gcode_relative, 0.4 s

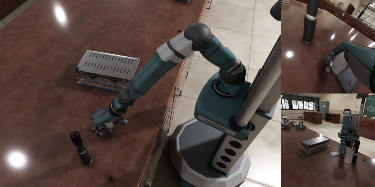R 439 508 13, -13 25 -96, 86 51 2, 0, tips 18 40 107, 19 53 108, 7 44 66. Base. Camera 13 847 944, 34 -53 -78, -84 -53 -1

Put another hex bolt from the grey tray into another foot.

G91 G1 X-40.1 Y39.8 Z-1.2 A4.0 B2.3 C0.0 S0.0
